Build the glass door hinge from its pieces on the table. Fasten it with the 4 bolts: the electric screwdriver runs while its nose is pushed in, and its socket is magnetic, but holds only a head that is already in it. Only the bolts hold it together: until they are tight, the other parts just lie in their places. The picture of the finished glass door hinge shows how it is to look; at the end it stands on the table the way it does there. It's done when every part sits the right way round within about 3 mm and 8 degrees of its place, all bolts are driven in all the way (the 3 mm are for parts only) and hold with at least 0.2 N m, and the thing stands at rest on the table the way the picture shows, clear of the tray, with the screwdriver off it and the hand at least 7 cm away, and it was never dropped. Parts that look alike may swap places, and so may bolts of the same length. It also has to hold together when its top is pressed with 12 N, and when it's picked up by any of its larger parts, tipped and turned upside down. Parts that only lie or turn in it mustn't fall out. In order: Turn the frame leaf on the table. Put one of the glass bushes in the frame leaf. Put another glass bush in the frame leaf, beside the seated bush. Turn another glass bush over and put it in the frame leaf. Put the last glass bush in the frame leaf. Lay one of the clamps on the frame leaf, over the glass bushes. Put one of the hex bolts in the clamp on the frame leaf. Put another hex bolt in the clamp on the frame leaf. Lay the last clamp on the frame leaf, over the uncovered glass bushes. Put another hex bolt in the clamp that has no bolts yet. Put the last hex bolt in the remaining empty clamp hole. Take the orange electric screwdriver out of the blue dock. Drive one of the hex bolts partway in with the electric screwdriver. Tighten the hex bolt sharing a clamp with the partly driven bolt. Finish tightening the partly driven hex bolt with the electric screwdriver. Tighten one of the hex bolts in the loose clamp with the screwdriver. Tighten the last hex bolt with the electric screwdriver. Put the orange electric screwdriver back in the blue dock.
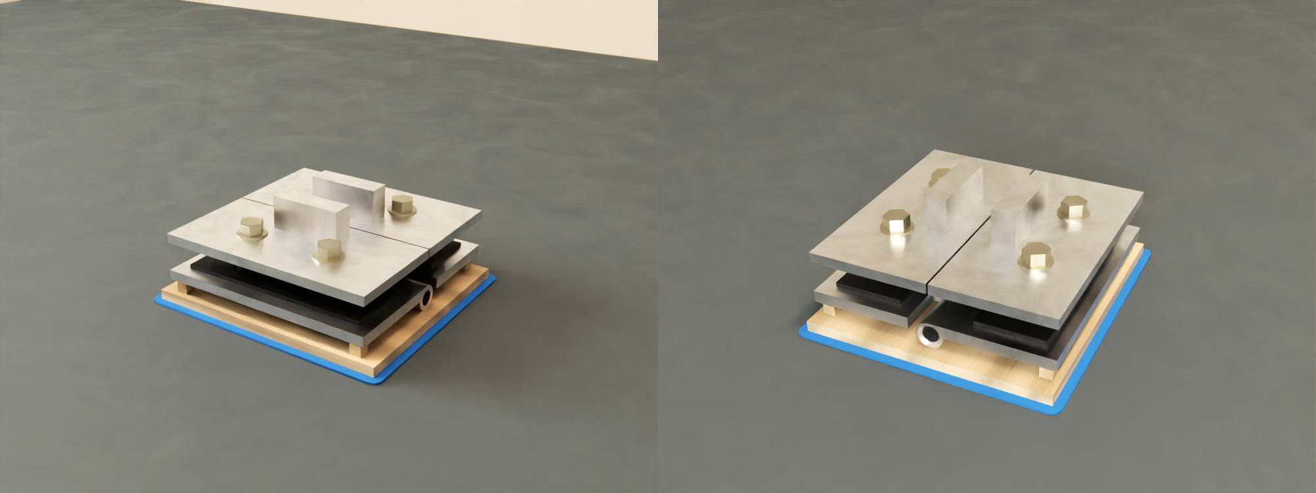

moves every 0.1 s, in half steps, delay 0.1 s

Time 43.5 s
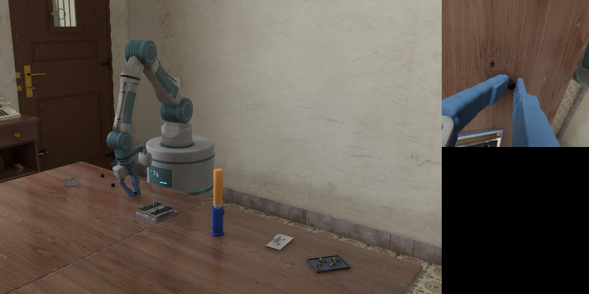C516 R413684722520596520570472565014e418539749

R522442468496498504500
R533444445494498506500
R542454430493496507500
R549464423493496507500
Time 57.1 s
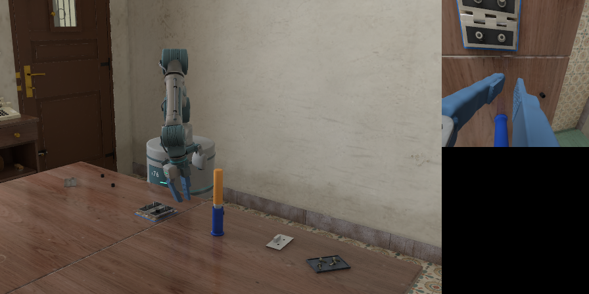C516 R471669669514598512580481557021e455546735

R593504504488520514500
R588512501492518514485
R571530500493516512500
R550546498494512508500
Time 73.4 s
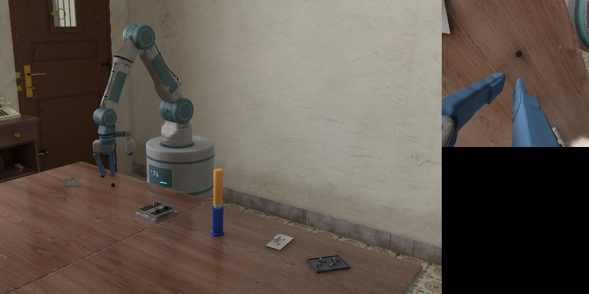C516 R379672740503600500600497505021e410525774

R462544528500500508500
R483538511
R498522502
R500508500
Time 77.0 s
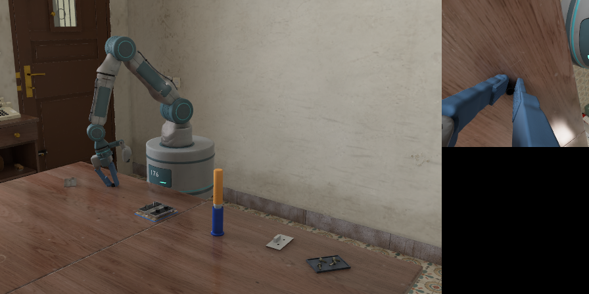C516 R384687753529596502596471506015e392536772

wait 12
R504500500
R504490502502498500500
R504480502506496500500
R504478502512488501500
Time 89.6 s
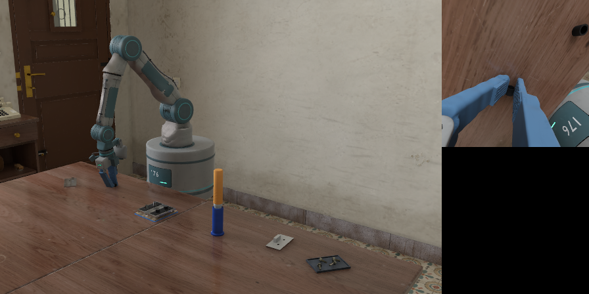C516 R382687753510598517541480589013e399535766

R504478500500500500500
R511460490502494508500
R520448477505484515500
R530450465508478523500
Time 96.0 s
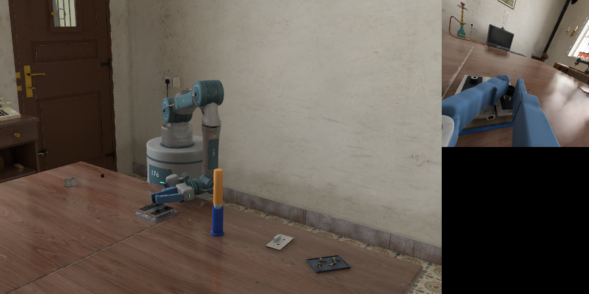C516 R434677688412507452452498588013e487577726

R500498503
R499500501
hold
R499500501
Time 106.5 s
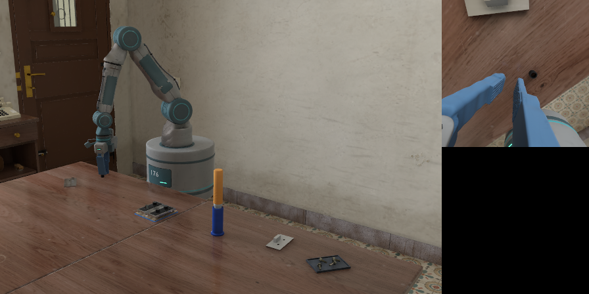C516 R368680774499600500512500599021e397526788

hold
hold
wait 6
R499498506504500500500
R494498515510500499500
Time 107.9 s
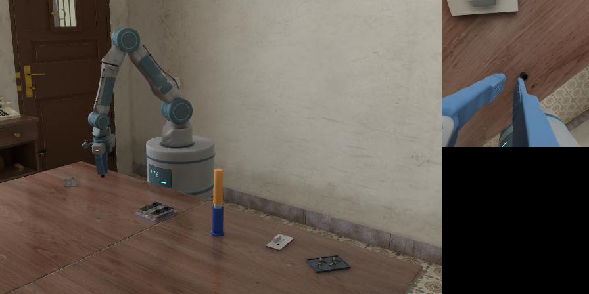C516 R365681779501599513511487598021e395528786

R491512529520500498500
R498520520510500501500
R501520512
R502516504
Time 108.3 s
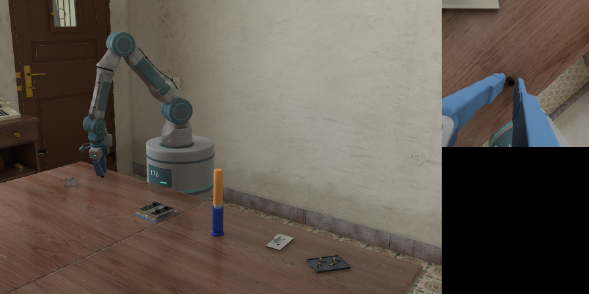C516 R363684785503596528511472595021e389534782

R502512502
R500506502
hold
hold
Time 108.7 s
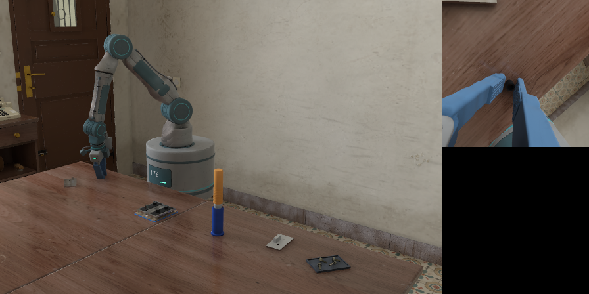C516 R362687785502596528511472595021e388535782

R502498500500500500479
hold
hold
hold
hold
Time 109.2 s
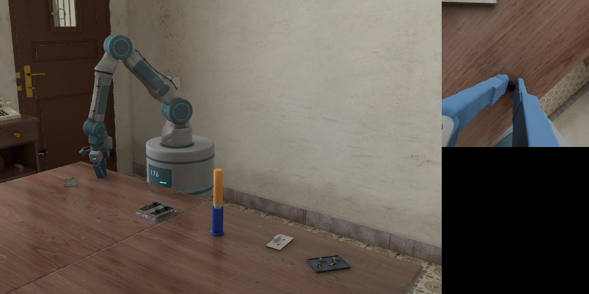C516 R362687785503596528511472595015e387535782

hold
hold
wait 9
R504484498
R505466493
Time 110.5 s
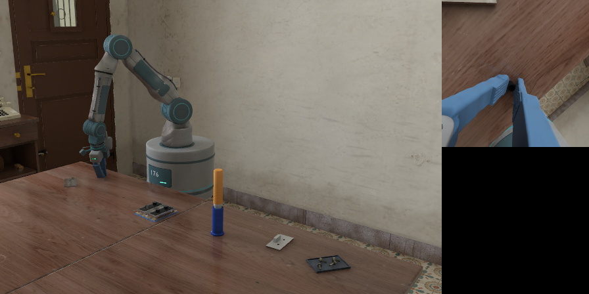C516 R362687785503596528511472595014e387535782

R520452478498500500500
R538448460
R551454438496500500500
R556466423
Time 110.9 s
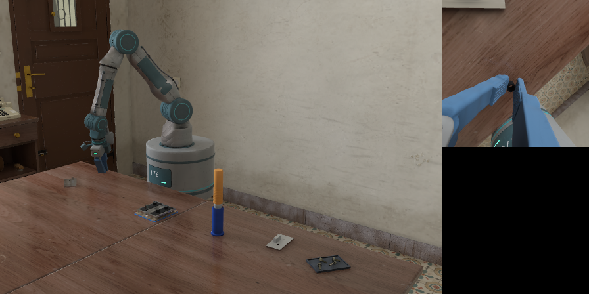C516 R366678781502596527511472595014e396529782

R557474417494500499500
R554478411492500499500
R555478413492500499500
R555480413492500499500
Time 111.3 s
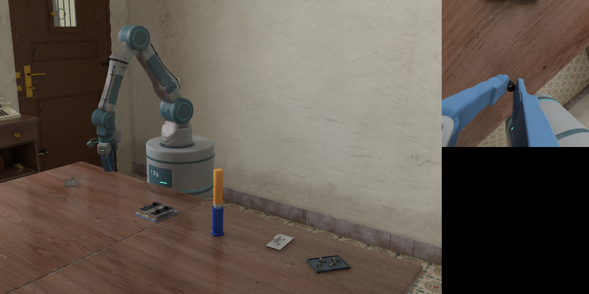C516 R378672763501597524511476596014e408525777

R557484415492500499500
R559488415492500499500
R561490411492502499500
R560490407492502499500
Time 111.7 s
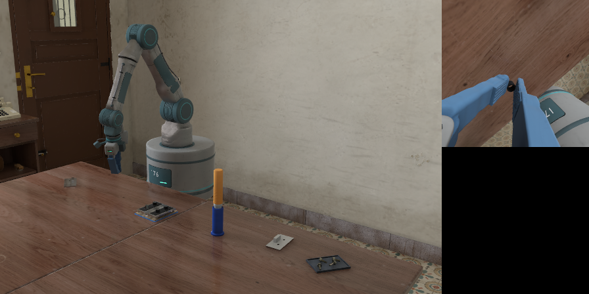C516 R389669745501598520511480597014e417524771

R560488409492500499500
R561486414492500499500
R561490415492500499500
R558498411492500499500
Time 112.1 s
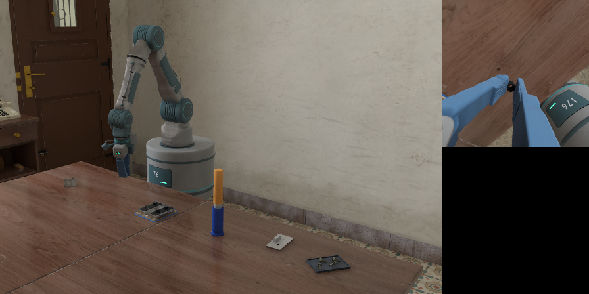C516 R402667726500599515512485598014e425524765

R556500409492500499500
R554500409492500499500
R554500407492500499500
R554506407494500499500
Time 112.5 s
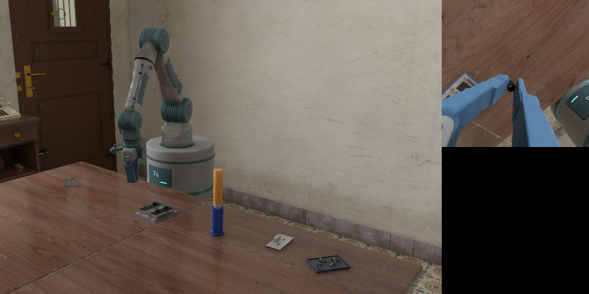C516 R414666706500599510511490599014e431528757

R554510409494500499500
R551516414494500501500
R539524437494500501500
R528534463
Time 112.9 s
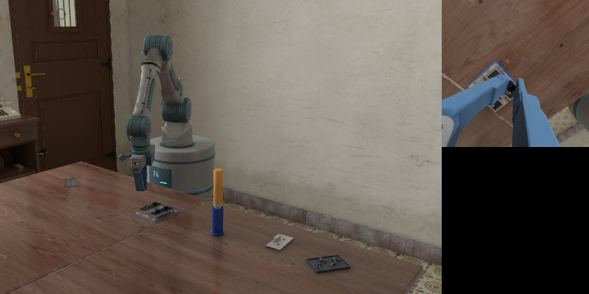C516 R426668687500600507511493599014e436535747

R514534484496500498500
R504530498
R498516502
hold
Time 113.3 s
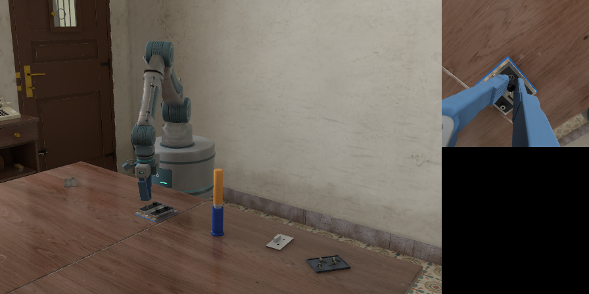C516 R430676682500600505511495599014e438540741

hold
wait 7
R500498504
R501502506
R501508510502502500500
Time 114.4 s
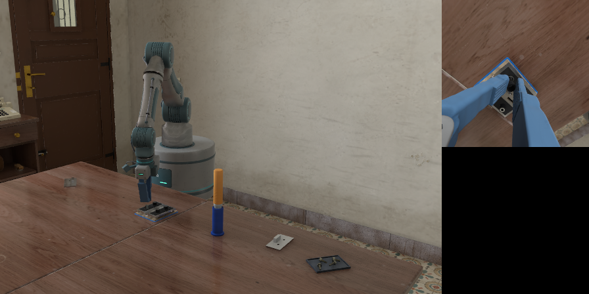C516 R430677682500600505511495599014e438540741

R501510510
R501508506
R500504504
R500502502
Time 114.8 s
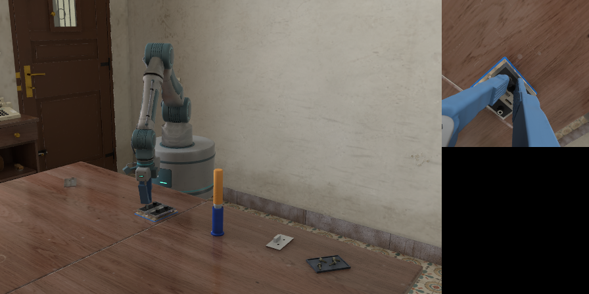C516 R430679683500600506512494599014e437541740

R498502502
hold
R500500502
R500500500
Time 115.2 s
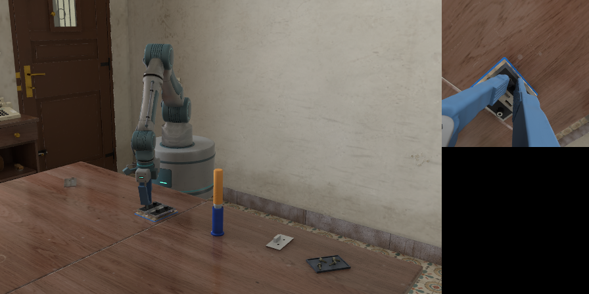C516 R430680683500600506512494599014e437542739

R500500498
R498502498
R500500498
R500500498
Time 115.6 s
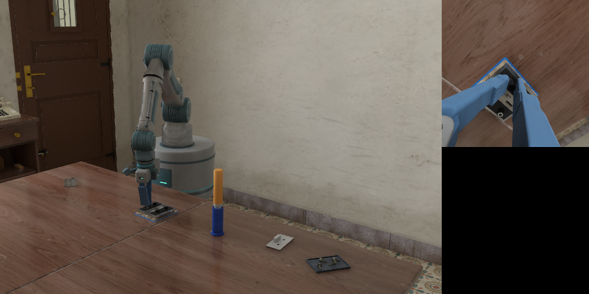C516 R430680683500600506512494599014e437542739

R500500498506500499500
R500498500518500498500
R500496500524500497500
R500498500526500497500
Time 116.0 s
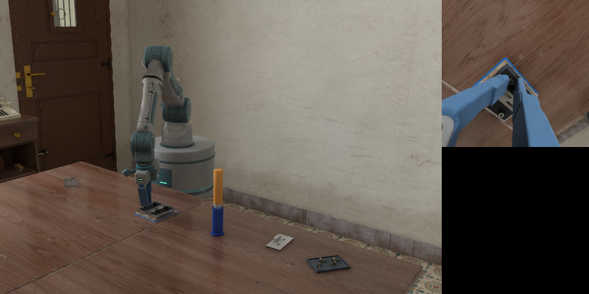C516 R430680682501599513512487598014e437545737

R500498500524500497500
R498498500524500497500
R500496500518500498500
R500498502
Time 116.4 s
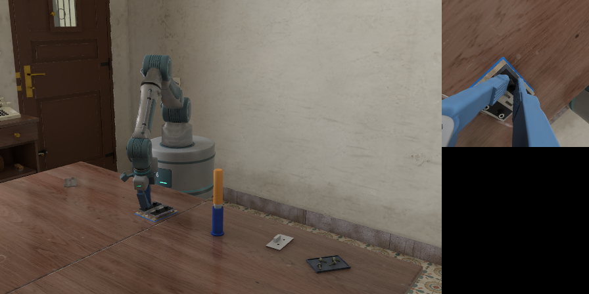C516 R430680682503595532512468594014e436554730

hold
R500498504
R500498504500500500500
R498498504
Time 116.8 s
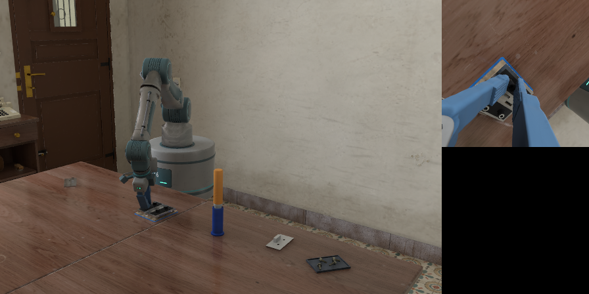C516 R430680682503594535512465593014e436555729

hold
hold
R500498504
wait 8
R500500504
R500502504
R498504504
R498506504
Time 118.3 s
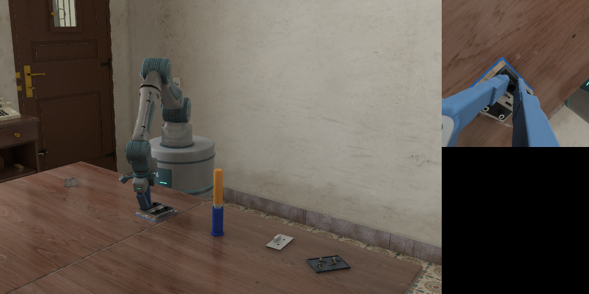C516 R430681682503594535512465593014e436555729

R500506504500500500514
R500504504500500500508
hold
hold
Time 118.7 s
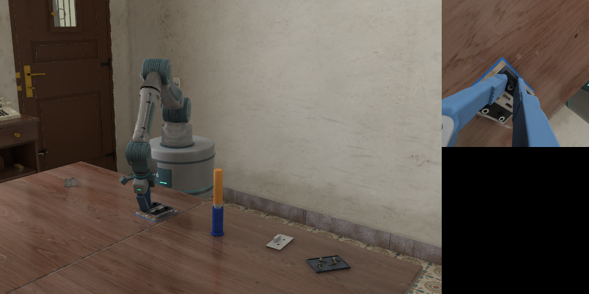C516 R430682683503594535511465593020e436556729

R498498500
R498486502
R498472500
R500454496
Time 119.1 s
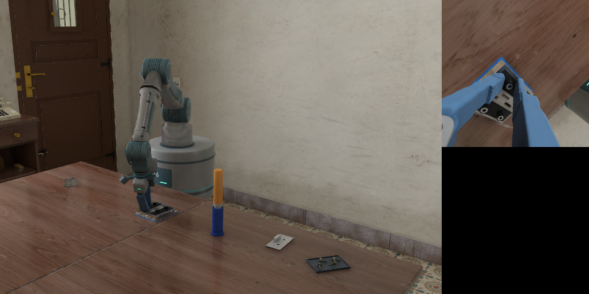C516 R430681683504594535511465593022e436555729

R499444494
R499448492
R499462492
R500478496
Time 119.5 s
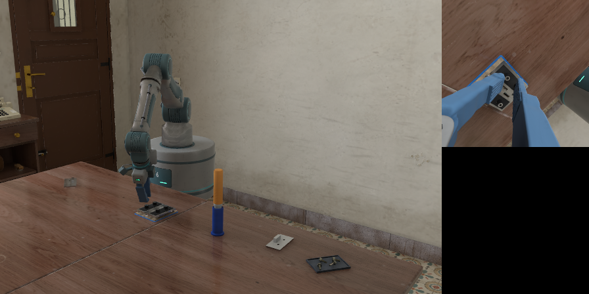C516 R430671681503594535512465593022e437551732

hold
hold
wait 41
R498498502500500500522
R489498509500506500500
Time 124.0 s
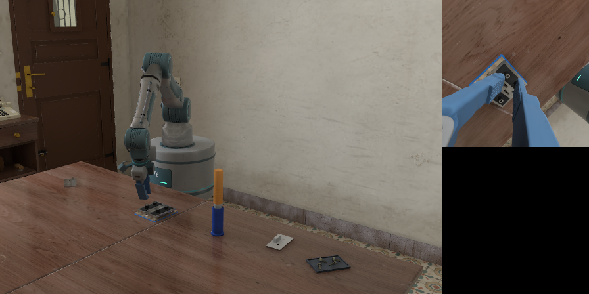C516 R430669680503594535511465593022e437550733

R478498521498512500500
R466496533496522501500
R456494544496530501500
R450494545496534501500
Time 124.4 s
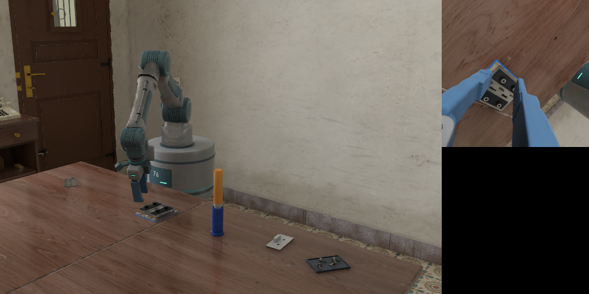C516 R424669685507594533523466591045e432546737

R448496545496536501500
R451496542496538501500
R455494541495538504500
R457494538496538505500
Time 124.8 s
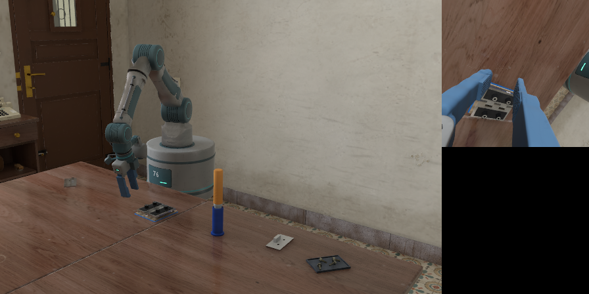C516 R414668693514595528544469584044e425542742

R456494536495538503500
R457496536497538502500
R457494536498536504500
R460494536499536504500
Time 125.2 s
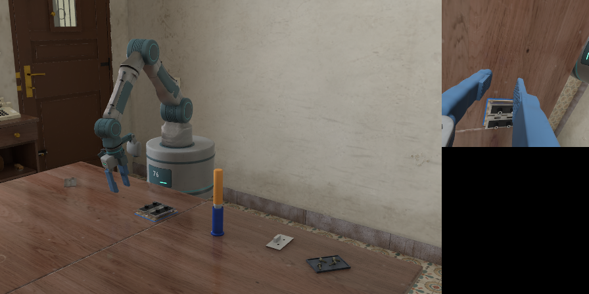C516 R404668701519596519569473567044e418537750

R459492536496538504500
R460494537496538505500
R459494535497538505500
R460494533499538506500
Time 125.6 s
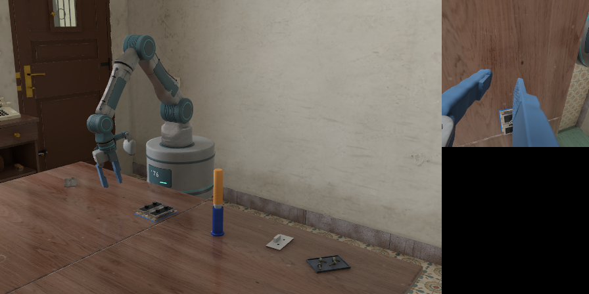C516 R396667708520597512584476548044e415534756

R459492534499538506500
R461492534499536504500
R459492531499536504500
R459494531501538506500
